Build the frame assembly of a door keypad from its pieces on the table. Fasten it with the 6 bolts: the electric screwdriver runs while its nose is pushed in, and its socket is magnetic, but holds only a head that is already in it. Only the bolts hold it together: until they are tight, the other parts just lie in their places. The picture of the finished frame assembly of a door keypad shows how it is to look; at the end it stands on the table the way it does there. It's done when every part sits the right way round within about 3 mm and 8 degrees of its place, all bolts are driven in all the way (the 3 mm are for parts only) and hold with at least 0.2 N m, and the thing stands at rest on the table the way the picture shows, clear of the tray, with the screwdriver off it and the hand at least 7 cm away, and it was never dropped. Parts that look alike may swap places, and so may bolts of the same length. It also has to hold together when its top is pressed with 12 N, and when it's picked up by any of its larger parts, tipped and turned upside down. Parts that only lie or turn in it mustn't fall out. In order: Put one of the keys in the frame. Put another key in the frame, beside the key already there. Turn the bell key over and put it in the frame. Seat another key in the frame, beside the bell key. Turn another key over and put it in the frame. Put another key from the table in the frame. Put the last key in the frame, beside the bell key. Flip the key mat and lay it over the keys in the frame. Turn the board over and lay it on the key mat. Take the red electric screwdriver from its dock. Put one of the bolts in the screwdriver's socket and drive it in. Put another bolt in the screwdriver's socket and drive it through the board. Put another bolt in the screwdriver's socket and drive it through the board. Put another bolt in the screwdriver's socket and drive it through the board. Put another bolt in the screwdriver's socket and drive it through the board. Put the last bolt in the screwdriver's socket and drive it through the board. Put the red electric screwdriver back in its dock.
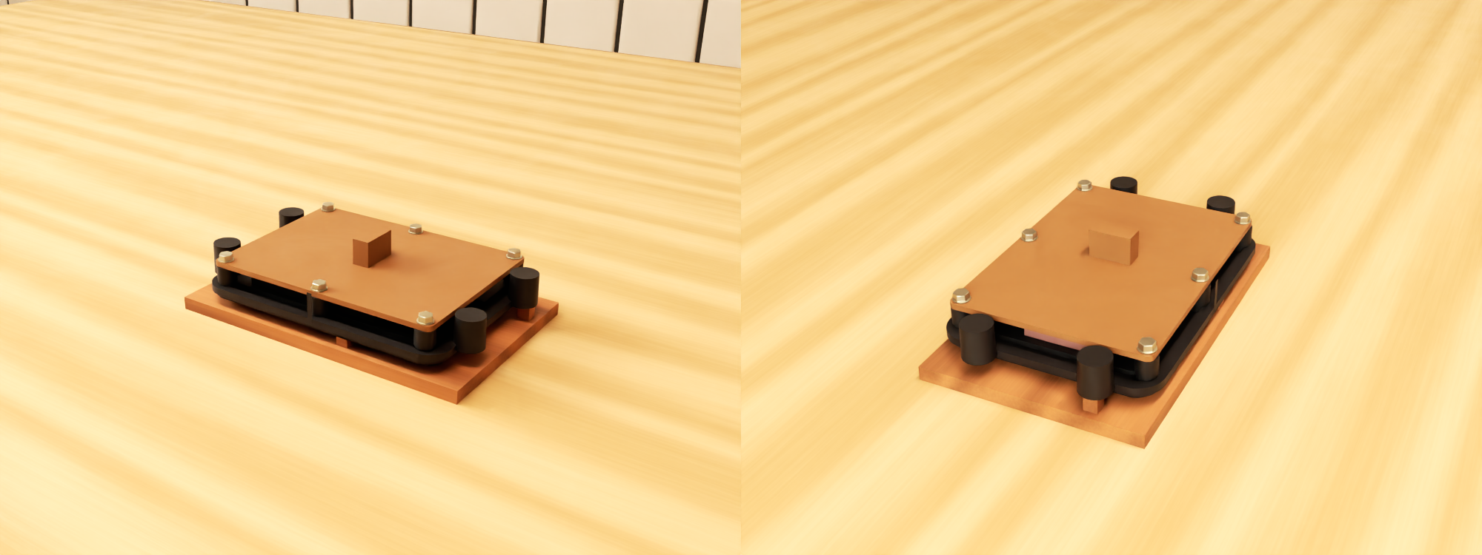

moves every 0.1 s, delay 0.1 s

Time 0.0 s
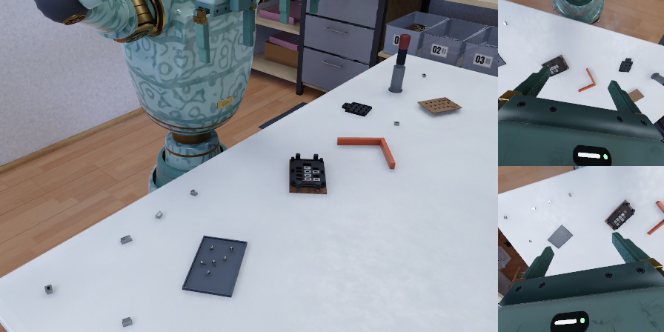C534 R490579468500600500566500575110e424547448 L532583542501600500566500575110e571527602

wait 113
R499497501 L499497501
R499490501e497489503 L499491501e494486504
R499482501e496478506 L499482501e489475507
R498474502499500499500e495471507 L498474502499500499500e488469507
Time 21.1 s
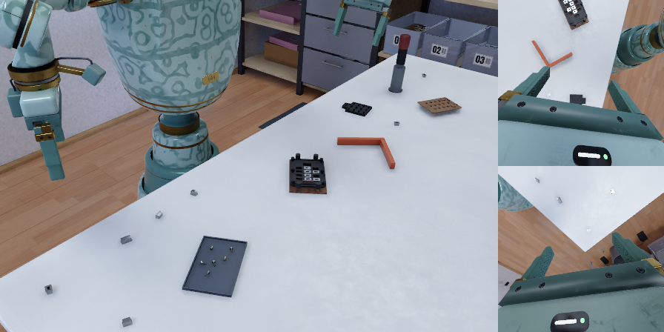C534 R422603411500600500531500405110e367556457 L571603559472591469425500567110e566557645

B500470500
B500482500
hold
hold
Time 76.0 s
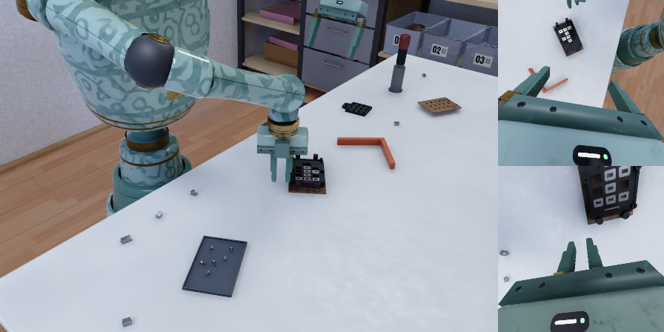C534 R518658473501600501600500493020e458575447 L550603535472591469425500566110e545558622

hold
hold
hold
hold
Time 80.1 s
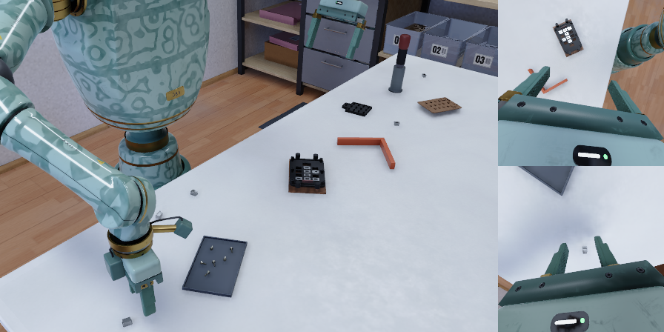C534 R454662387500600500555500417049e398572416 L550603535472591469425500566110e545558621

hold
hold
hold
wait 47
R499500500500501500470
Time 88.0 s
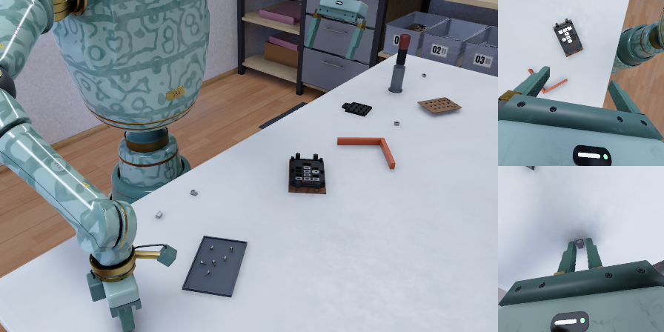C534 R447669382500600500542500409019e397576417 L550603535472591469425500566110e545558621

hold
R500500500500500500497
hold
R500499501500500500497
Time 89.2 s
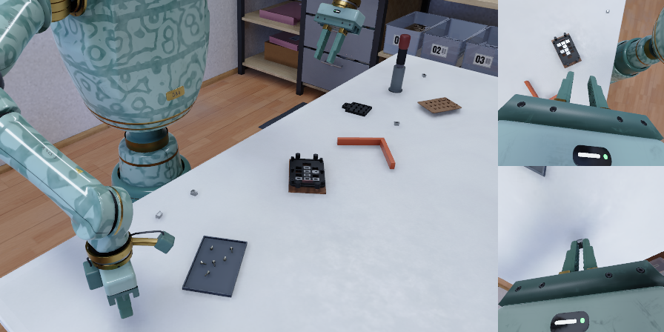C534 R448663383502600501542500409009e393571416 L547607530465585460425500567028e545561621

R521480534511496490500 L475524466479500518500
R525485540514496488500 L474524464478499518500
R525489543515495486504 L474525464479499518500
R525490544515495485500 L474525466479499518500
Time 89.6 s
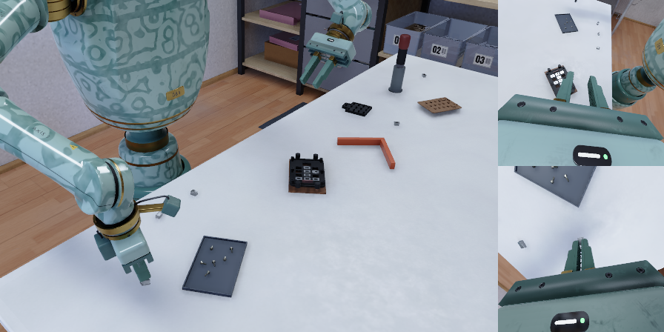C534 R456652396515598516548507412003e388569416 L535618515444556438426500567028e546571616

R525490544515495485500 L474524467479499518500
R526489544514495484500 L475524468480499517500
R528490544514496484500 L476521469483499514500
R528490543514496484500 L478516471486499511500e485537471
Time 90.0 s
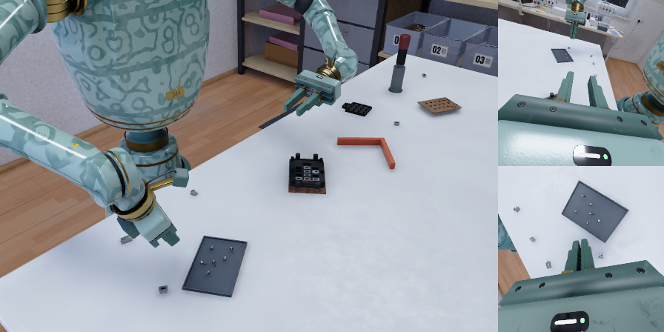C534 R467648415533587537557513419003e386572417 L525628500434520427426500567028e543591605

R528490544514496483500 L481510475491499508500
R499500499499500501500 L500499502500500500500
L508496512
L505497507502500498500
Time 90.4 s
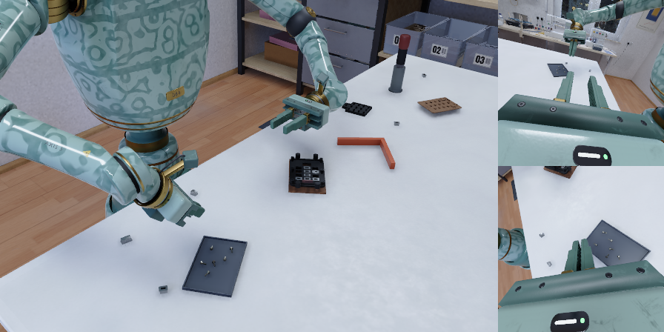C534 R474646426542577548562515423003e386576418 L519633493433504426426500567028e539601598

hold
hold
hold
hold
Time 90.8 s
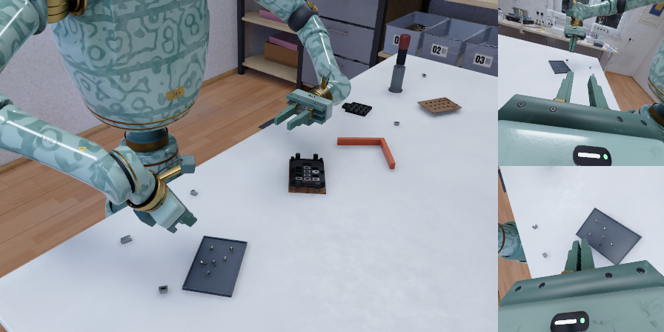C534 R473646423540579545560514422003e386575417 L520632494433507426426500567028e540599599

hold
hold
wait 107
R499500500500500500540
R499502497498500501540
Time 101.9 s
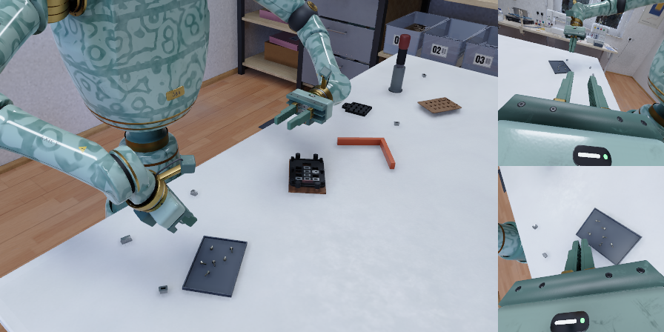C534 R473646423540579545560514422003e386575417 L520632494433507426426500567028e540599599

R498505494496500504540
R497510488491501508511
R495516482486501512500
R493521476482501516500
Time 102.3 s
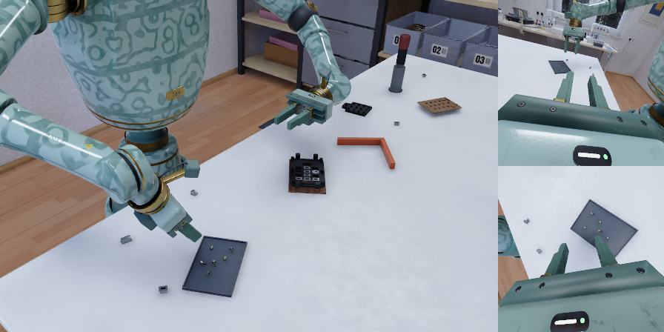C534 R472649419534586537559512420050e388574417 L520632494433507426426500567028e540599599

R491524473479501519500
R492523474479501518500
R493519477482501516500
R495514484487501512500
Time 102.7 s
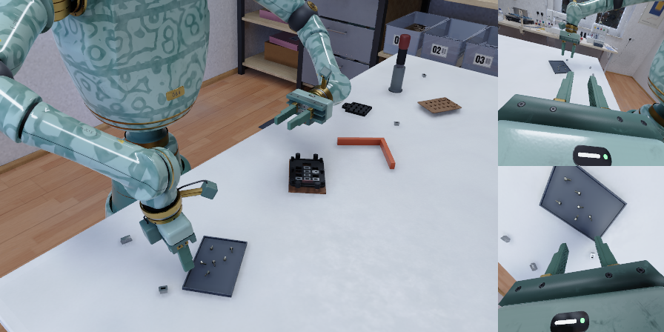C534 R468659409510599511556504417050e398573416 L520632494433507426426500567028e540599599

R497508490491500507500
R498504496
R499501499498500501500
R499500500
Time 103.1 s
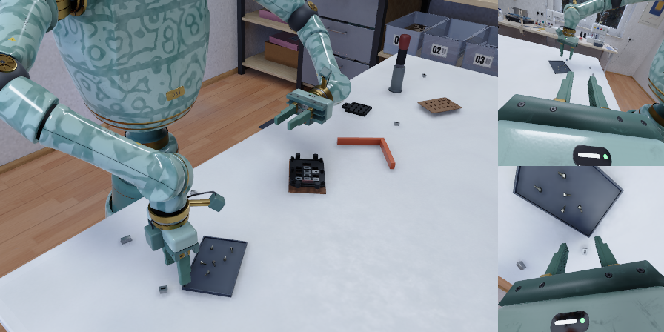C534 R467662405501600500555500417050e404573416 L520632494433507426426500567028e540599599

hold
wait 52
R500499500500500500472 L500500501500500499500
R498500499500503500500 L503500504502500498500
R495501497500507500500 L506500509505500496500
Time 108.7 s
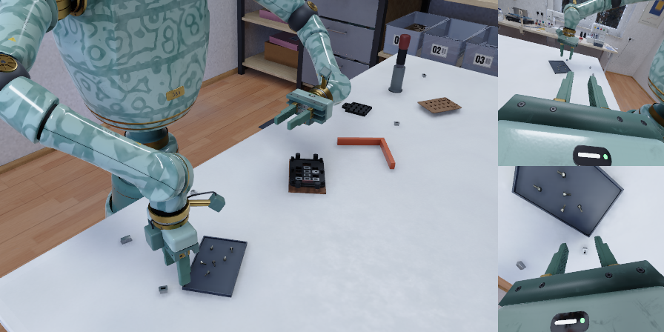C534 R467662405501600500555499417042e404573416 L520632494433507426426500567028e540599599

R491503494500512500500 L512501516509500492500
R488505492500516500500 L518503524513500488500
R488507492500518500500 L523505532517500484500
R489508493500518500500 L526506536520500482500
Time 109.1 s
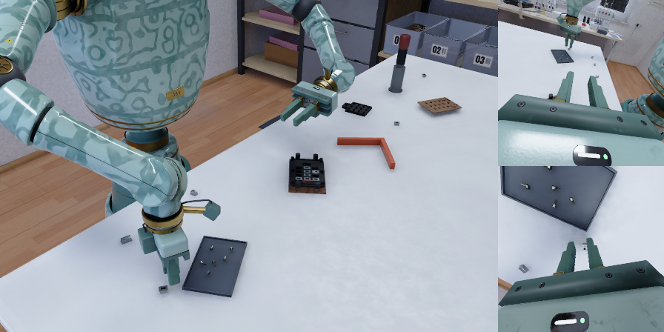C534 R465664403501600500544500410022e402574416 L524633499435520427425500567028e543591605

R491508495500513500500 L528506538522500481500
R495508496500507500500 L528505539523501480500
R498506498500503500500 L528505540523501480500
R499503499 L527506540523500480500
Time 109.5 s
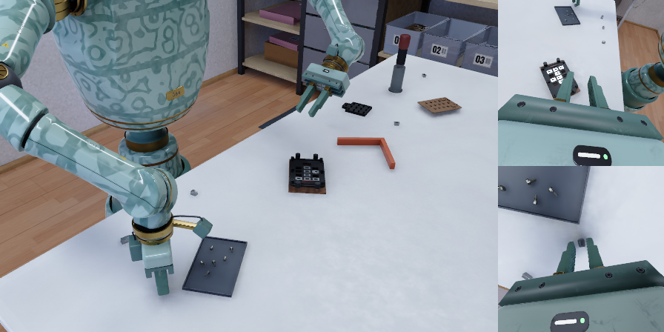C534 R461667400501600500522500403022e400576417 L537635517447561441425501567028e546576614

R500501500 L524505536520500482500
L520504530517500485500
L515503521513500489500
L510502514509500493500
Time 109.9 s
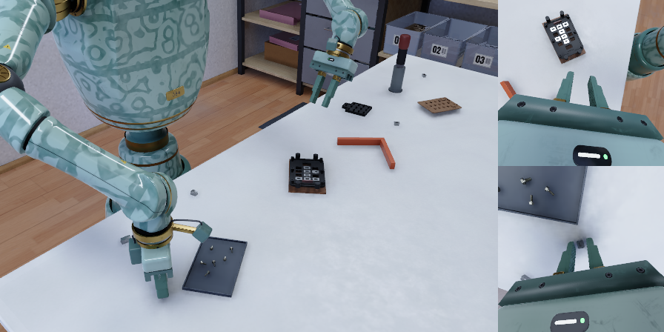C534 R460669400501600500522500402022e401577417 L547637532467586461425501566028e546568619

L505501507505501497500
hold
hold
hold
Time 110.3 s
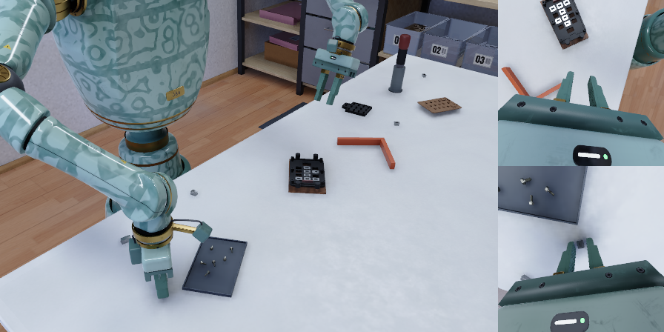C534 R460669400501600500522500402022e401577417 L550638535472591469426500567028e546566619

hold
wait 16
R500499500500500500494
hold
hold
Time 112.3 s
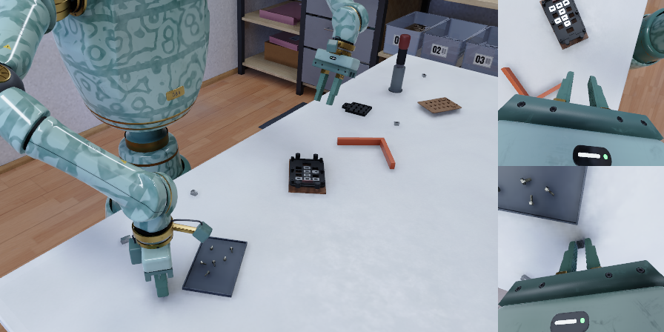C534 R460668400501600500522500402016e401577417 L550638535472591469426500567028e546567618

hold
R499500500500500500496
hold
R499500500500500500495
hold
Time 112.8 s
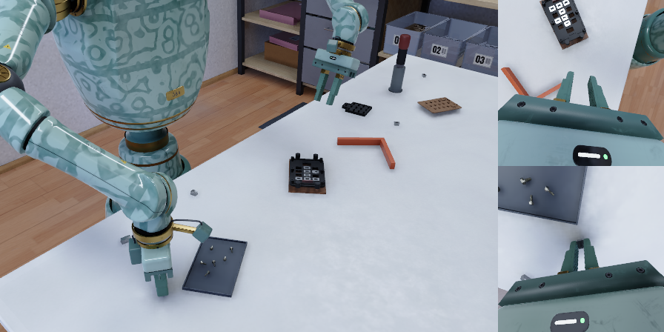C534 R460669400501600500522500402012e401577417 L550638535472591469426500567028e546567618

R500499500
R500495500
R500490501
R501484503500498500500
